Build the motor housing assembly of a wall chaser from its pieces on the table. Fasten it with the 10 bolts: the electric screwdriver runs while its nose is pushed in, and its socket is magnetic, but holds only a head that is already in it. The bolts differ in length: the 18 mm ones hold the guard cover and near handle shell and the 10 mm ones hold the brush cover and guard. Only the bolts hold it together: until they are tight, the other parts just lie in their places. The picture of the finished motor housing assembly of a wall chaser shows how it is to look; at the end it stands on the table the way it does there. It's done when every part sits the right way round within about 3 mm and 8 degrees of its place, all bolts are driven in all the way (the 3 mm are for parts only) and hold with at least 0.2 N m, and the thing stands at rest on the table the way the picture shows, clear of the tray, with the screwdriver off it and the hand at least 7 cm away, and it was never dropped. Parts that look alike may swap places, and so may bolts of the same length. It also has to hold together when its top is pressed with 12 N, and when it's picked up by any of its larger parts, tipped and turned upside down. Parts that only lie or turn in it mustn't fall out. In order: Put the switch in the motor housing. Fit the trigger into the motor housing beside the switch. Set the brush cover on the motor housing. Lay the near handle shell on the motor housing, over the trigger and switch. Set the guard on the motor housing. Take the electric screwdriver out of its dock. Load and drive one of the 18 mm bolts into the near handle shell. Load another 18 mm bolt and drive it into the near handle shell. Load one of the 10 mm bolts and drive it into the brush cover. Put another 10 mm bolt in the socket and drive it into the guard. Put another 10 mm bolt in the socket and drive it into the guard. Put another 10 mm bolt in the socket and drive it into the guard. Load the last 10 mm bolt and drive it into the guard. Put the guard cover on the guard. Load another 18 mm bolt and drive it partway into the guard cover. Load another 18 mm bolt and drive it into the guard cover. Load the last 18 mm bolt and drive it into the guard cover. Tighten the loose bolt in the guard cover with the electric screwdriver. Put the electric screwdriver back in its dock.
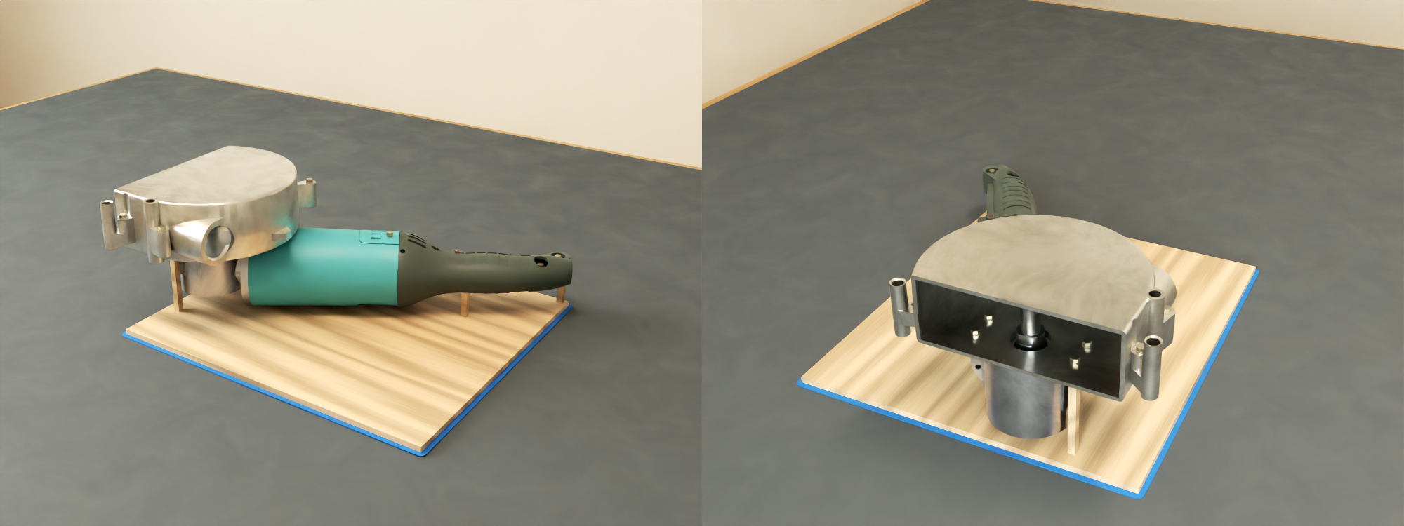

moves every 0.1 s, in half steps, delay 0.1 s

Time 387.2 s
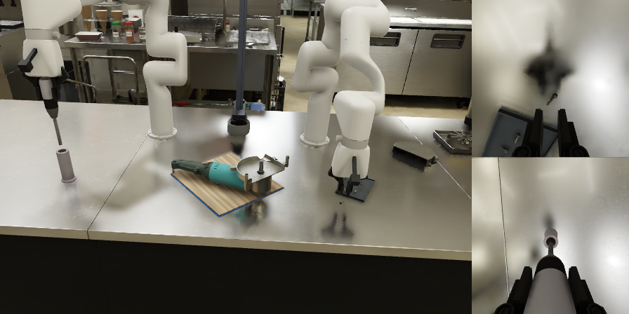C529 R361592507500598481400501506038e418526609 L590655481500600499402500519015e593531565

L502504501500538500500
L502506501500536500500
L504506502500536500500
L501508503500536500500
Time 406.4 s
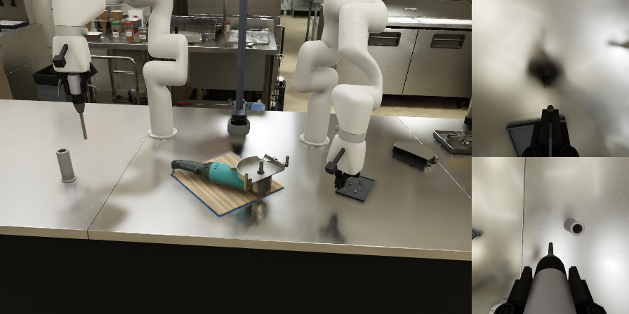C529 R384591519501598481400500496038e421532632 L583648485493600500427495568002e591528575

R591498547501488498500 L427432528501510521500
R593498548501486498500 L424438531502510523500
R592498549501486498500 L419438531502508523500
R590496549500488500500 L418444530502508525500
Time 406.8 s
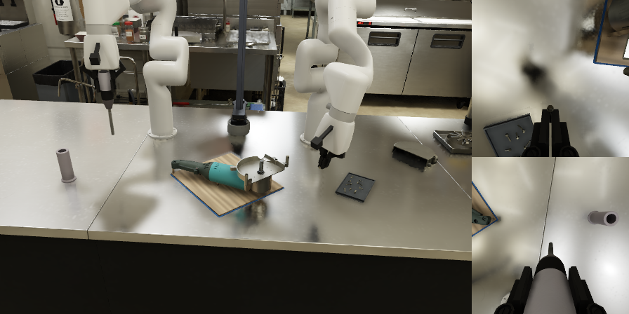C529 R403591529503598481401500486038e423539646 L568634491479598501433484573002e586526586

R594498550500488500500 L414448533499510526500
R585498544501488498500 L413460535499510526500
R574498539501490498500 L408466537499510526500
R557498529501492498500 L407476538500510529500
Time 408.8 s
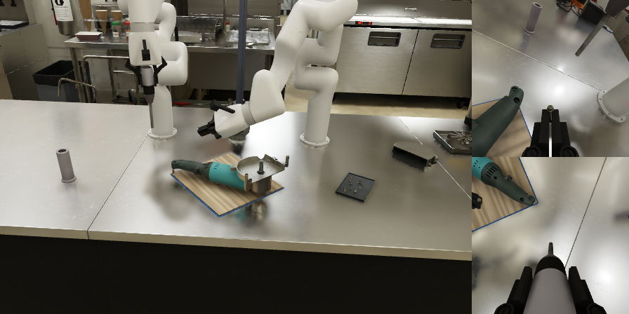C529 R429591542505598482403501475038e420550658 L470631532408537509492458591002e575531569

L410528537492502527500
L411532536493502525500
L416530534493502523500
L423528528495502520500
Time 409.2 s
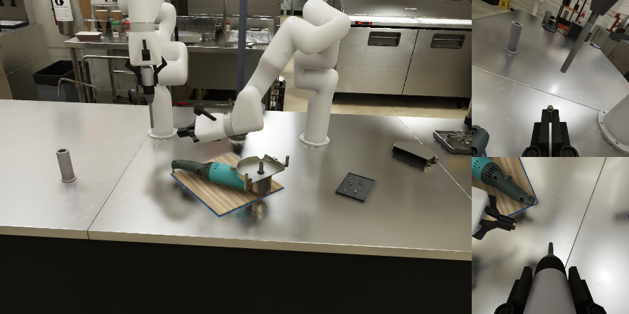C529 R429591542505598482403501475038e420550658 L451636539402519510502463593002e566542553

L429524520496500514500
L437516512
L447508510499500502500
L463502505
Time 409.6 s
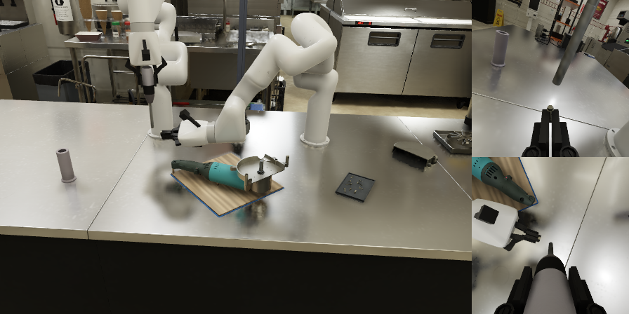C529 R429591542505598482403501475038e420550658 L436640544401511510506466594002e557551548

L477502502
L486502502
hold
hold
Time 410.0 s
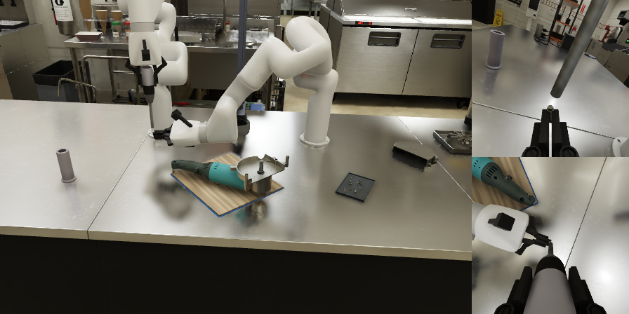C529 R429591542505598482403501475038e420550658 L432641544401511510506466594002e555553548

hold
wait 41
L501496498
L499490497
L497486496
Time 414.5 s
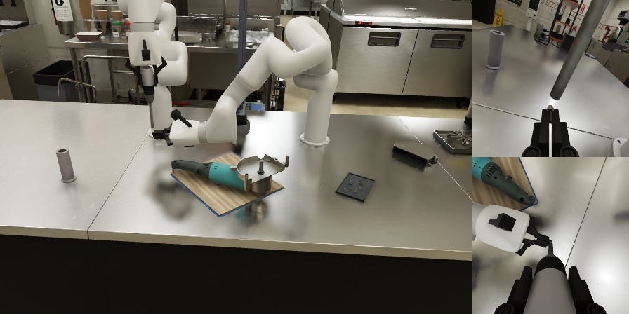C529 R429591542505598482403501475038e420550658 L432640544401511510505466594002e556552548

L498486499
L500490500
L500490500
L500494500
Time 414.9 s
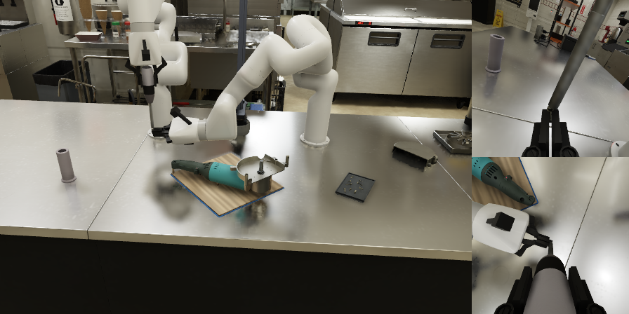C529 R429591542506598482403501475038e420550658 L431637544401511510506466594002e556551549

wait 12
L500498500
L499496502
L499496502493500501500
L500498500481500502500
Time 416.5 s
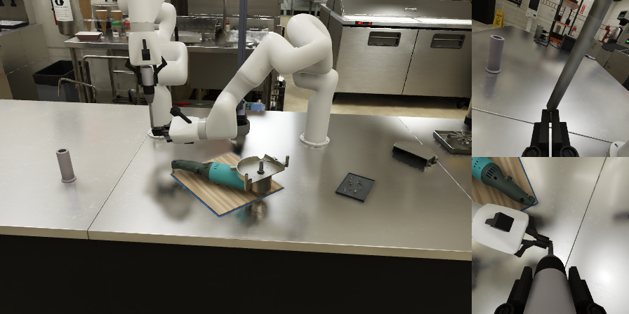C529 R429591542505598482403501475038e420550658 L432637544401511510505466594002e556550550

L499500497474500503500
L499500497470500504500
L499498497472500503500
L498498499475500502500
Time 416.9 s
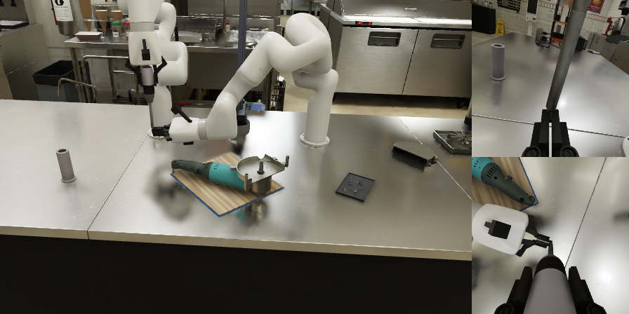C529 R429591542505598482403501475038e420550658 L431637543401511508506484599002e555549551

L499498497481500502500
L500498500490500502500
hold
hold
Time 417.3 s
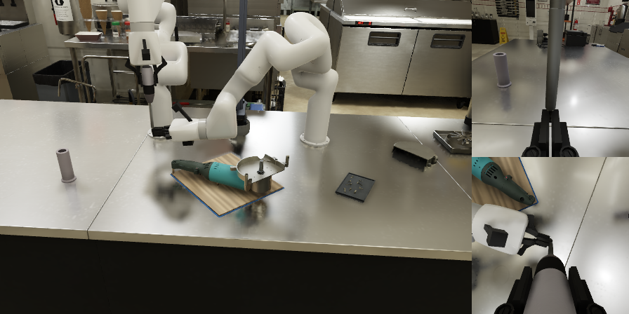C529 R429591542505598482403501475038e420550658 L431637543401511506506495600002e555549552

R500500500
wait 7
R500500500500512500500
R499500502500554500500
R499498502500596500500
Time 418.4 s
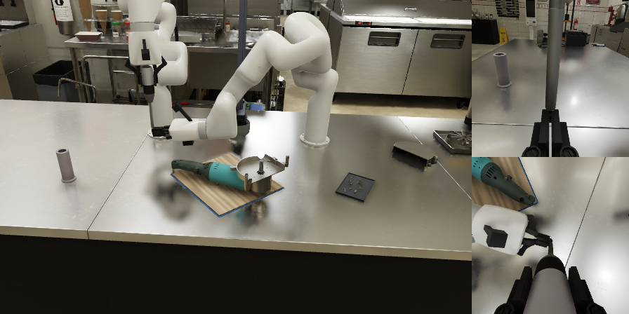C529 R429591542504598482402501482038e424550659 L431637543401511507506495600002e555549552

R501498503499616502500
R499500502500618500500
R499500502500612500500
R499500502502596501500
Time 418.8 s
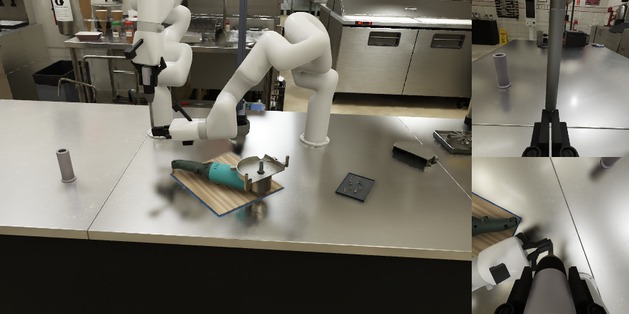C529 R428591543489598484420501560038e443551656 L431637543401511507506495600002e555549552

R502498501502558501500
R499498502500508500500
R500498500500450500500
R501498498500404500500
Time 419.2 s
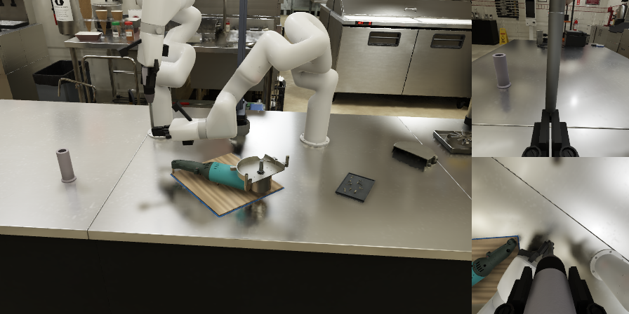C529 R428591543485598488440501580038e445551655 L431637543401511507506495600002e555549552

R501498498502382501500
R500498500503390499500
R500498500501424498500
R502498501500462500500
